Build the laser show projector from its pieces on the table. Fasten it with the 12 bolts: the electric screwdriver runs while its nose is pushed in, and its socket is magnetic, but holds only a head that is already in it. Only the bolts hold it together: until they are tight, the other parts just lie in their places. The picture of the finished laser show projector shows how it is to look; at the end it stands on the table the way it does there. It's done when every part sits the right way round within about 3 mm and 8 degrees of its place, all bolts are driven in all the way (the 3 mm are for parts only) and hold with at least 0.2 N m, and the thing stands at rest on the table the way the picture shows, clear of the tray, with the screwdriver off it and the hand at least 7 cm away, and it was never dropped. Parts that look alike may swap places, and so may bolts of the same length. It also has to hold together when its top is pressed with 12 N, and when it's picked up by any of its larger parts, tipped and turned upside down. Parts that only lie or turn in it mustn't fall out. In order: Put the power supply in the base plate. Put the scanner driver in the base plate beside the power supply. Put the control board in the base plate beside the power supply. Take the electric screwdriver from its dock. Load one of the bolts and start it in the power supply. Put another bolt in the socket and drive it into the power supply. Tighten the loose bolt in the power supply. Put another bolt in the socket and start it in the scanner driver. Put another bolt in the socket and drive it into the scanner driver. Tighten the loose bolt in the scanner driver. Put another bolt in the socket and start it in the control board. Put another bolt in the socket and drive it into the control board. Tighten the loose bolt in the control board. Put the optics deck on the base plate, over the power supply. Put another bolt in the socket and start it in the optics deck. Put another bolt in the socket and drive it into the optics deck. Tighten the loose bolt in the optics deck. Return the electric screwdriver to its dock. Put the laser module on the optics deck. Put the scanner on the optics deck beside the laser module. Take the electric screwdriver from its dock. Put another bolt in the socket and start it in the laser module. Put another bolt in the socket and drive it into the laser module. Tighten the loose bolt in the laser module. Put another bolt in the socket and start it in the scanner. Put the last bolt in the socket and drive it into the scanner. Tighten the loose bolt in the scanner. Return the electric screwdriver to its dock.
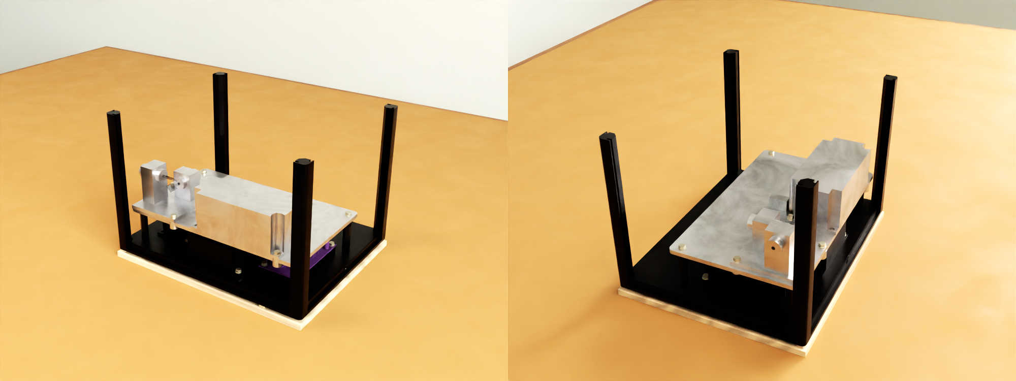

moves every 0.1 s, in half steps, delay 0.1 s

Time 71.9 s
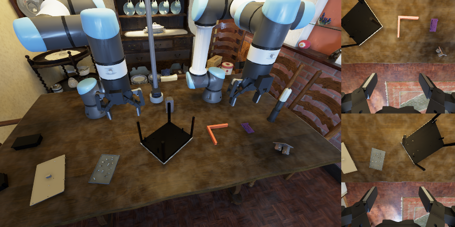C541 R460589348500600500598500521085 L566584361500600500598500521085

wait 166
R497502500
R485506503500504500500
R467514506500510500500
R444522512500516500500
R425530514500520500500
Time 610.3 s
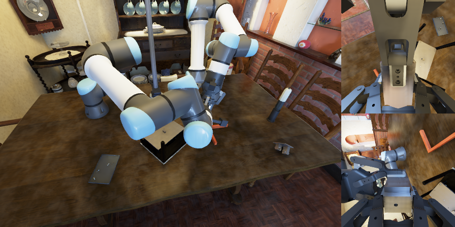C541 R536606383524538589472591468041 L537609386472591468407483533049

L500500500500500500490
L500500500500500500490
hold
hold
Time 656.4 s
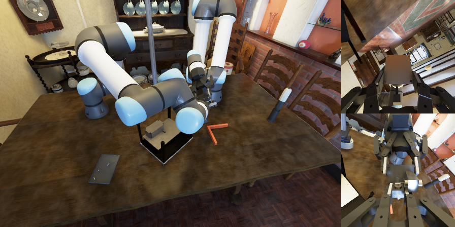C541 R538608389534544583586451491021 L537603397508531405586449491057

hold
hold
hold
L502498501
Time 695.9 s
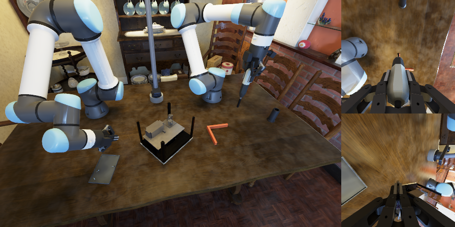C541 R432646373534568565531427560002 L588590420501600501521501402032

R506490515526526513500 L393486480499522502500
R506490515526524513500 L395488480499520502500
R506490515526524513500 L394488479500520503500
R504490514526524513500 L397488479499522504500
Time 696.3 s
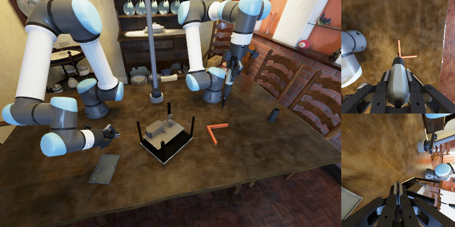C541 R433644376540559570548422539002 L565588416501600501505501400032

R504490514527524514500 L395488480499522504500
R506490515527524514500 L395486480499522502500
R504490514527522514500 L392486478499522502500
R504490514527522514500 L395486477500520503500
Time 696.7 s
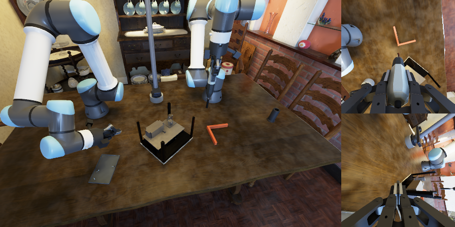C541 R434642380547550573562423513002 L543585412501600500489500401032

R504490514527520514500 L394484479500520503500
R506490515527520514500 L397486479500522503500
R507490513529520515500 L397488479500522503500
R506492512529518515500 L395488480500522503500
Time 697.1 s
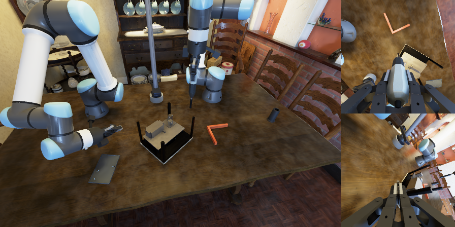C541 R435640383553540575571430487002 L520583408501600501473501404032

R506492512529518515500 L394486479499522502500
R504490514529520515500 L392486478499522502500
R504490514530520514500 L394488479500520503500
R504490514530518514500 L397488481500520503500
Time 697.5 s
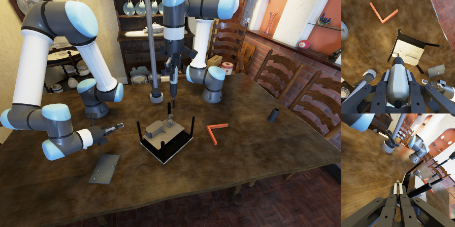C541 R437637386559530574574444463002 L497580404501600500458500409032

R503490513532516515500 L395488480502522501500
R504488514532514515500 L395488480502522501500
R504490514532514515500 L392488478500522503500
R506492512532514515500 L392488478499522502500
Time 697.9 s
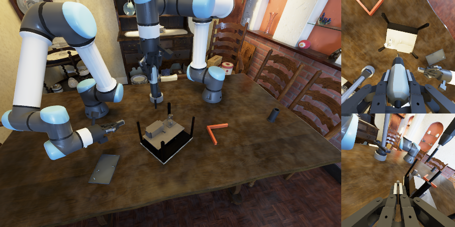C541 R437635388565521573575464444002 L475578400500600501444501417032

R506492512532514515500 L394488479499520502500
R504490514532514515500 L395490480500520503500
R504490514530514514500 L403492481500520503500
R504490511528512513500 L410496481502520501500
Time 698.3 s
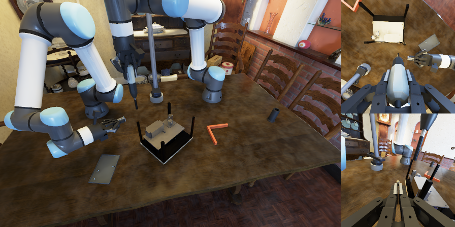C541 R439633391571512570571487430002 L452576396500600501431501427032

R504492508522510510500 L433504485500514500500
R503496505515508507500 L456514491500508500500
R502498504507504503500 L478518495
L494514498
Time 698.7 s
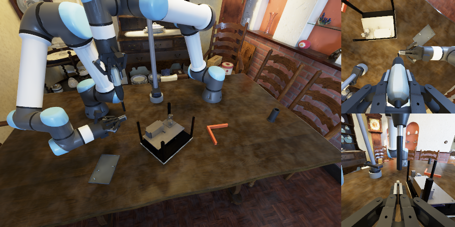C541 R439632393574507567567500426002 L441578394501600501426501433032

L501506498499500502500
hold
hold
L500496500
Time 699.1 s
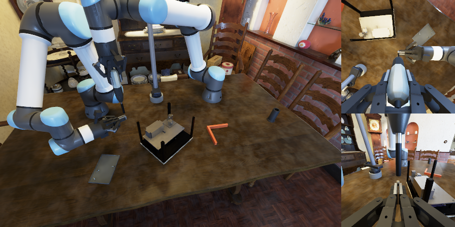C541 R439632393574507567567500426002 L441579394500600500426500433032

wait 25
L500498500
L500500500
L500504503
L500506503
L500506500
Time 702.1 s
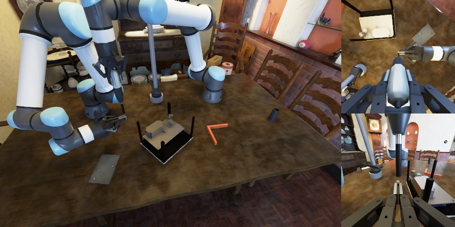C541 R439632393574507567567500426002 L441580394500600501426500433032

R500498500 L500506500
L500504500
L500502500
L500502500
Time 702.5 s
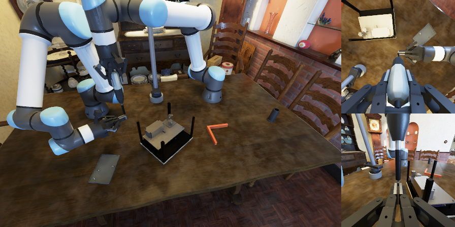C541 R439632393574507567567500426002 L441582394500600500426500433032

L500504500
L500504500
L500506500
L500508500
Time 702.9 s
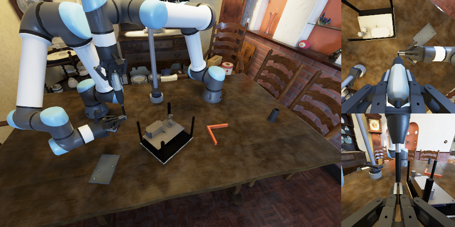C541 R439632393574508567567500426002 L441583394500600500426500433032

L500512500
R500498500 L500514500
hold
L500506500
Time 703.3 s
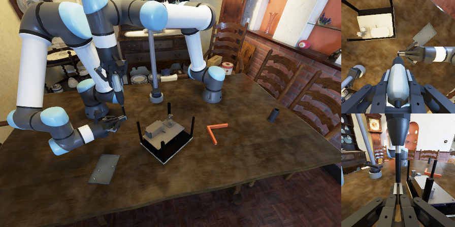C541 R439632393574508567567500426002 L441584394500600500426500433032

L500498500
L500496500
L500498500
hold
